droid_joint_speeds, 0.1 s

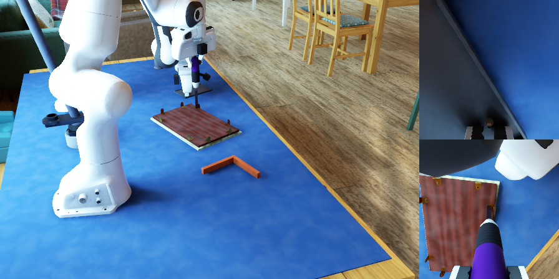R joints 37 19 12 112 -4 49 -66, 467 101 213, -1 1 -100, 89 45 0, 31. L joints 17 23 -4 150 11 7 -8, 470 285 17, 0 0 -100, -18 -98 0, 9. Camera 60 -1442 758, 25 84 -49, 96 -29 -2

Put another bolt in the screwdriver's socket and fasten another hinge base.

[0.00, 0.00, 0.00, 0.00, 0.00, 0.00, 0.00, 1.00, 0.00, 0.00, 0.00, 0.00, 0.00, 0.00, 0.00, 0.88]
